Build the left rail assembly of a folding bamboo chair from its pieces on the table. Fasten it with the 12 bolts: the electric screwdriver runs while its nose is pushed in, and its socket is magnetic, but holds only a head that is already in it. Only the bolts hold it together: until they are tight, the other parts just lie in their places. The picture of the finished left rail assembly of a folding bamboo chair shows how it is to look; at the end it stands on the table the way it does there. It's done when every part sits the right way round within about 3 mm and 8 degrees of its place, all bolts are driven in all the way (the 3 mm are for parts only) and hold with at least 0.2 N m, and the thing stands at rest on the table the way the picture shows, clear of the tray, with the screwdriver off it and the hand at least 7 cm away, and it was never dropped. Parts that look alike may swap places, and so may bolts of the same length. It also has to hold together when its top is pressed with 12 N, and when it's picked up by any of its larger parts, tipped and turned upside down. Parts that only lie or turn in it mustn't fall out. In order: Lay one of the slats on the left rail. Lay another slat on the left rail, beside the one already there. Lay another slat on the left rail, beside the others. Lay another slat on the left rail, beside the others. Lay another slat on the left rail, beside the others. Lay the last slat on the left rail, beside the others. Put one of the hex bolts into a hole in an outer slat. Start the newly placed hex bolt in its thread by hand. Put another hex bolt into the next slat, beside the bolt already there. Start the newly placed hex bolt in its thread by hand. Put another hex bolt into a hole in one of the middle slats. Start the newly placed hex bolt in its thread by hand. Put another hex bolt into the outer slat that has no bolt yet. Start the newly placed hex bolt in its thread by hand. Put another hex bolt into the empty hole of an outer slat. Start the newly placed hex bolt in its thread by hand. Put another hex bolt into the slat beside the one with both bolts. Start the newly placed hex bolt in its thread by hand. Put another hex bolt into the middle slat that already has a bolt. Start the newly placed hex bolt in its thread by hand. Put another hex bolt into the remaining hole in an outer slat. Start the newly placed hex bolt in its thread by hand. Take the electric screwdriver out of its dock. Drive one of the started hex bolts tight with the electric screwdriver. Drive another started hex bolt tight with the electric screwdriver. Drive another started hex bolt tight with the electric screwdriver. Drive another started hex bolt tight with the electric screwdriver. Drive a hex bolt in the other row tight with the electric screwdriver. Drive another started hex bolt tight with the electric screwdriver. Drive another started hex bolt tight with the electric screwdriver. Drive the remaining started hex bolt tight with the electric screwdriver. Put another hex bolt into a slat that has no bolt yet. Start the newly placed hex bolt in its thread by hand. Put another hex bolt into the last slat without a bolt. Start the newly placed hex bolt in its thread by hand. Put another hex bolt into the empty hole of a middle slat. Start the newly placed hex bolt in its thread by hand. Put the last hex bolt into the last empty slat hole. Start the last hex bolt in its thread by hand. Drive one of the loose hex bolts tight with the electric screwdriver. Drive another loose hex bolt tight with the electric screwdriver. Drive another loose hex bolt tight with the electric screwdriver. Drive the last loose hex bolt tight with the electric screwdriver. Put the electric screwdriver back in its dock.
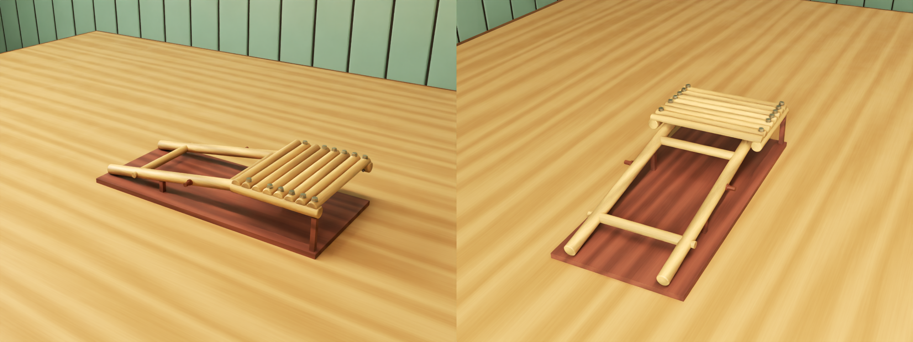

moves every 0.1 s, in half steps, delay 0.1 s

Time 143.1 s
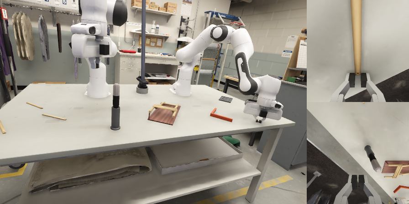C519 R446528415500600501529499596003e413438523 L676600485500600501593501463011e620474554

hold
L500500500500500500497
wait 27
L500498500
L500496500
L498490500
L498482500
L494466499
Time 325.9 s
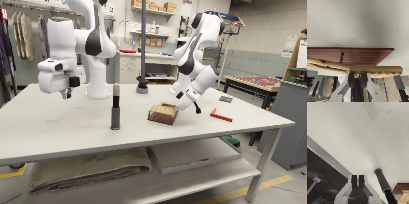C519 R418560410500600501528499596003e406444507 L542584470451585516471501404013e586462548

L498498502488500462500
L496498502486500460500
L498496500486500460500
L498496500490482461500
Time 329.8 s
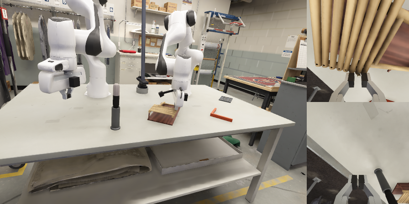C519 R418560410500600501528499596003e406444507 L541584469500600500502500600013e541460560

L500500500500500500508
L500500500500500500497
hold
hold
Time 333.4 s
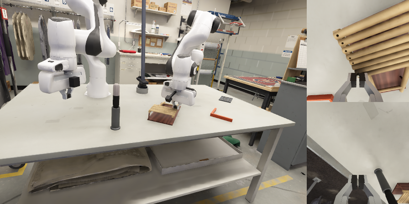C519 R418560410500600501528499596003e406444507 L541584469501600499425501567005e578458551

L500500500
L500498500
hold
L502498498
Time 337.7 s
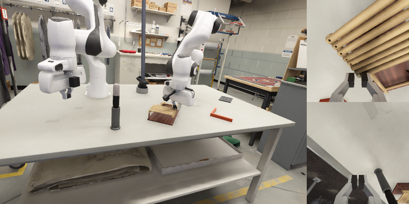C519 R418560410500600501528499596003e406444507 L541584469501600499434501575013e580458550

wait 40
L500498498
L500494498
L502484498
L504476498500498500509
L516468502500488500500
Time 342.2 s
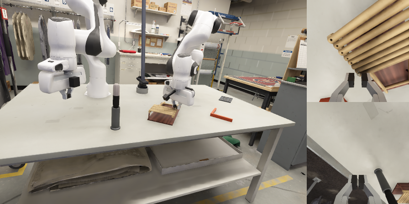C519 R418561410500600501528499596003e406444507 L541582469501600499434501575013e580458551

L532464505502478500500
L553462508500466500500
L571466512500454502500
L589476514500440502500
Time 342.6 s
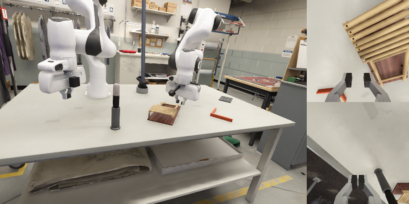C519 R418561410500600501528499596003e406444507 L547575470501600499424501565022e581453557

L599488515502432500500
L603498519502428500500
L607498520500426500500
L606500524500426500500
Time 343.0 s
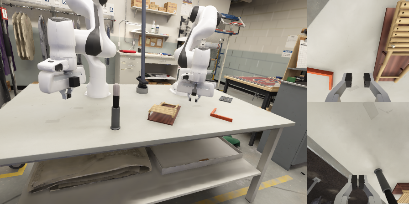C519 R418561410500600501528499596003e406444507 L564572473500600500404500529022e584448564

L606504528500426498500
L605504535500424498500
L605500537500424500500
L598498543498426498500
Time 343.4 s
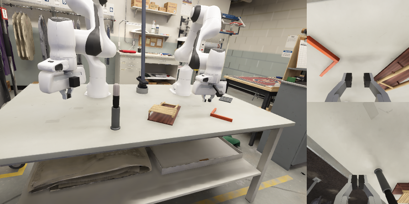C519 R418561410500600501528499596003e406444507 L589572480501600500406501467022e586446569

L591502550496426496500
L585502555495428493500
L586502560495428493500
L587500566495428489500
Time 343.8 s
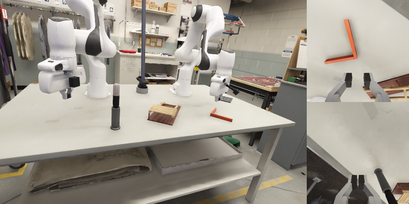C519 R418561410500600501528499596003e406444507 L606572489503600499432501427022e588443575

L587500574496430485500
L582500581496432481500
L577500585498432480500
L571500586500434478500
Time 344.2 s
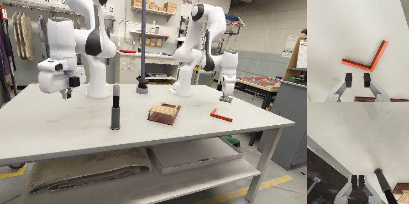C519 R418561410500600501528499596003e406444507 L624572503512599498478501402022e589440581

L567498586502436478500
L563498589504438478500
L560498593506438479500
L558498597510440481500
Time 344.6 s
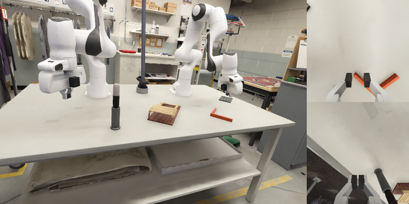C519 R418561410500600501528499596003e406444507 L638572522526596508526501403022e589439588

L556496599512440483500
L552496598514442483500
L548498600516442486500
L546500599517444488500
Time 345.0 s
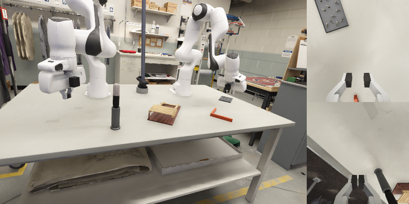C519 R418560410500600501528499596003e406444507 L651571545531590530569500428022e590438593

L548502600517444490500
L545500601519446490500
L543500605519446492500
L539504601519448494500
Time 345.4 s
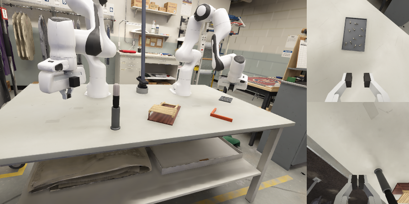C519 R418560410500600501528499596003e406444507 L660571566521583551592501461022e594438593

L536516594516452498500
L531534584516456500500
L528552575516460500500
L524566561514466500500
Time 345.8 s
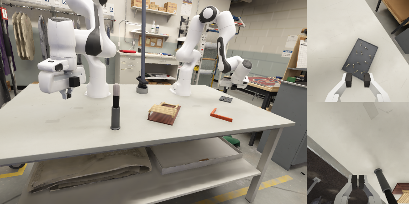C519 R418560410500600501528499596003e406444507 L667575586502576565600501496022e602442589

L519574550510474499500e563554438
L512568538506482501500
L509554527504488500500
L506536515
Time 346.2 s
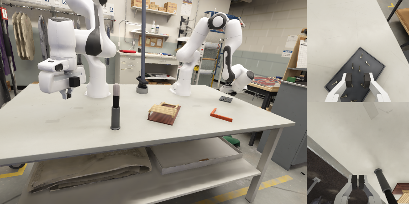C519 R418560410500600501528499596003e406444507 L671589598487571570599501517022e615452577

L500524504
hold
L498504498500500500500
hold
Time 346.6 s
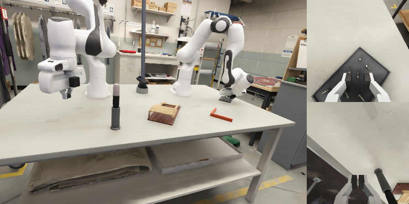C519 R418560410500600501528499596003e406444507 L672594600486570570598501519022e619456574

L500500500
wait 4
L500502500500500500488
L502506500500502500500
L502508502
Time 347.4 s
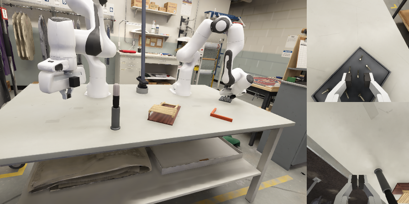C519 R418560410500600501528499596003e406444507 L672594600486570570598501520022e619456574

L500508502500502500500
L500506500500502500500
L500506500500504500500
L500506500
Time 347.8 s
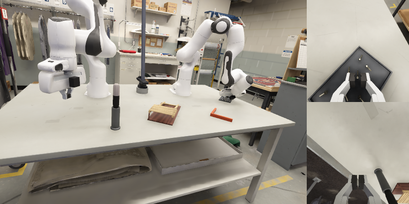C519 R418560410500600501528499596003e406444507 L672596600487570570598501518010e620457573

L498506502500502500500
L498504500500502500500
L500504500
L500504500
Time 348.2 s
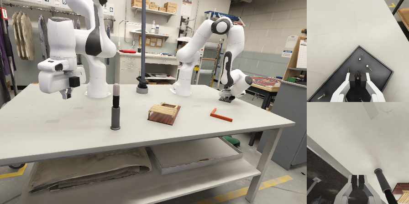C519 R418560410500600501528499596003e406444507 L672597600488570570599501516010e620458573

hold
L500502500
hold
L500502502
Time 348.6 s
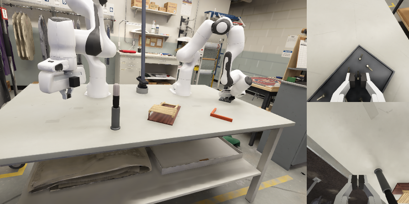C519 R418560410500600501528499596003e406444507 L672598600488570570599501516010e621458573

L500502500
hold
L500504500
L500500500
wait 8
L500496498500502500500
L500496498500504500500
L500498498500504500500
L500502500500504500500
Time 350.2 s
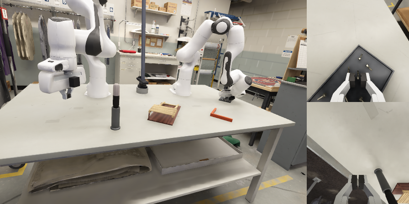C519 R418560410500600501528499596003e406444507 L672597600489570570599501515010e620458573

L502502500500504500500
hold
L500502500500502500500
hold
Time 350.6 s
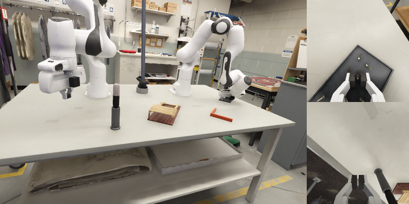C519 R418560410500600501528499596003e406444507 L672597600491570571599501512010e620458572

L500502500
L500502500
L500502500
L500504500
hold
L500500500
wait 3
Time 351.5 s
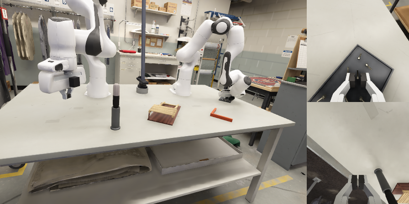C519 R418560410500600501528499596003e406444507 L672598600491570571599501512010e620458572

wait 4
L500500500500500500497
hold
hold
L500500500500500500497
hold
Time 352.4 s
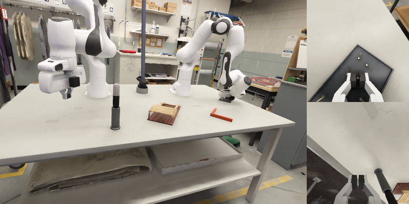C519 R418560410500600501528499596003e406444507 L672598600491570571599501512006e620458572

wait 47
L500496500
L500490498
L498482496
L493474491500504500500
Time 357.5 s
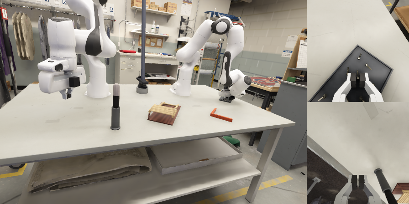C519 R418560410500600501528499596003e406444507 L672597600491570571599501512006e620457573

L488468481500512500500
L482466466500518500500
L473466451500526500500
L464472438500536500500
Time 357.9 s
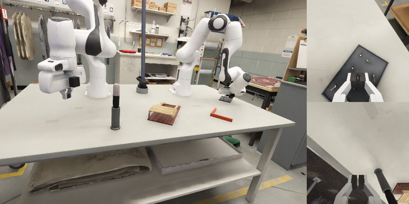C519 R418560410500600501528499596003e406444507 L670591595497570571600501504006e614452575

L456484425502542500500
L453494416502546500500
L453500410500548500500
L454500408500550500500
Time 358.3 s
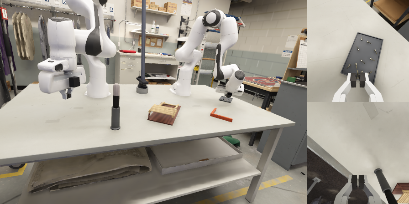C519 R418561410500600501528499596003e406444507 L661587580518570569597500475006e605447576

L450502406500550500500
L448502406500550502500
L448498408500550502500
L447496410500550500500
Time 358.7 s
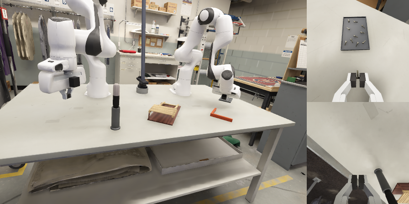C519 R418560410500600501528499596003e406444507 L652587561541570558581500442006e597446573

L446496408500550500500
L442496407500552502500
L440492407498554504500
L437488409497554506500
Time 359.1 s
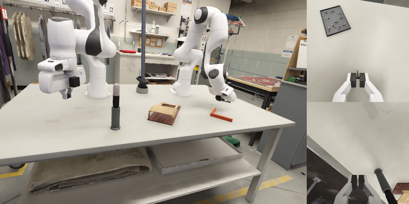C519 R418560410500600501528499596003e406444507 L642586544558570542559501419006e591445571

L435488409497552508500
L433488408497552512500
L431488412496552516500
L430486420498548520500
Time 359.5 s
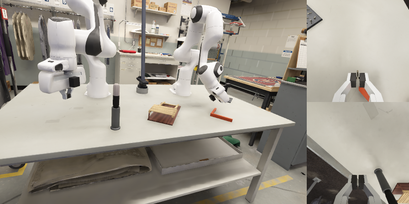C519 R418560410500600501528499596003e406444507 L627584522566574513518501402006e586444571

L427486428499542524500
L425486430501536530500
L421488431504530537500
L419488431506522539500
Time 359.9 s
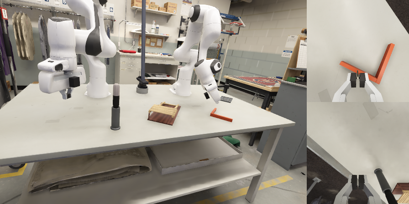C519 R418560410500600501528499596003e406444507 L612581505553584494486501401006e584443573

L415488432508516541500
L413488434509512543500
L410488438511508543500
L408488442511504543500
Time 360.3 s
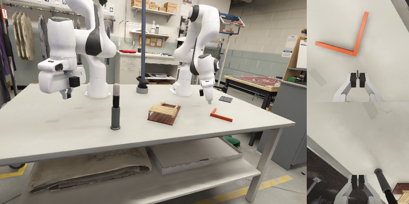C519 R418560410500600501528499596003e406444507 L595578491526596494472501404006e583444571

L403490445511502543500
L401490449513500544500
L400488453513498544500
L402484453513498544500
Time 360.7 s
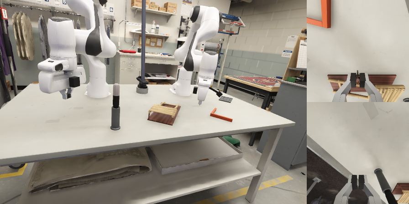C519 R418560410500600501528499596003e406444507 L575576479495600502470501405006e585448565

L404482453513500544500
L406482454513500544500
L410488456514498542500
L422496461512498536500
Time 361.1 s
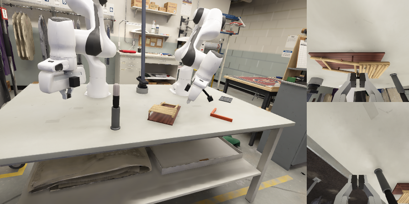C519 R418560410500600501528499596003e406444507 L554572469466593511470500405006e590454557

L441502471509498529500
L460504482506498521500
L479506490503500512500
L490506497501500506500
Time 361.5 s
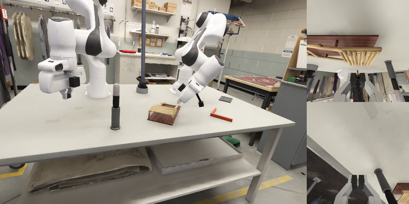C519 R418560410500600501528499596003e406444507 L542572463448584516470500405006e594462549

hold
L500502500
hold
hold
hold
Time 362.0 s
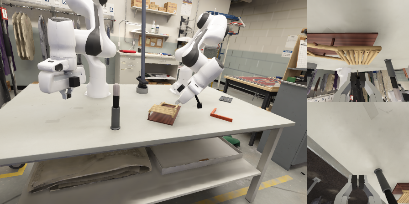C519 R418560410500600501528499596003e406444507 L540573462445581517470500405006e595464548

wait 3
L500504500
L502510502
L500522502
L500530502
L498532500
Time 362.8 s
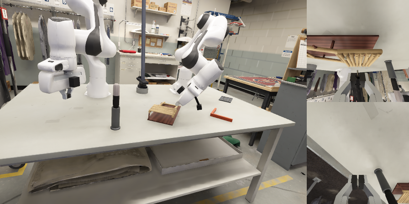C519 R418560410500600501528499596003e406444507 L540575462445582517470500405006e595465547

L502528498
L502520500
L502514502
L500508502
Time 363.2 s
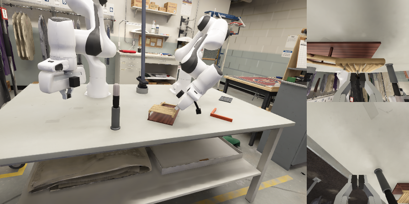C519 R418560410500600501528499596003e406444507 L540581462444581517470500405006e596468545

L500506500
hold
L500500500
hold
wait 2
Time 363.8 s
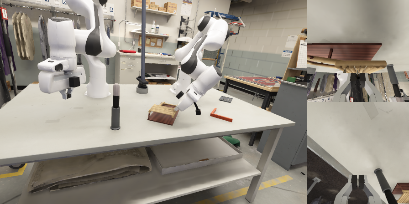C519 R418560410500600501528499596003e406444507 L540582462445581517470500405006e596469545

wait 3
L502502500
L502504500
hold
L500502500
L500502500
hold
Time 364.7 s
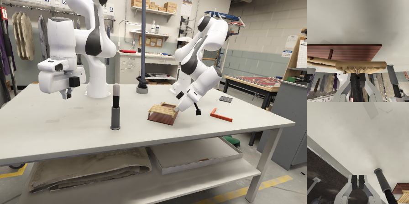C519 R418560410500600501528499596003e406444507 L540582462445581517470500405006e596469544

hold
hold
hold
hold
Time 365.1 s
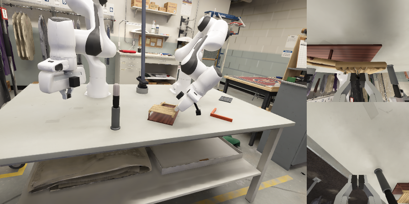C519 R418560410500600501528499596003e406444507 L540583462445581517470500405006e596469544

hold
hold
hold
L500504502
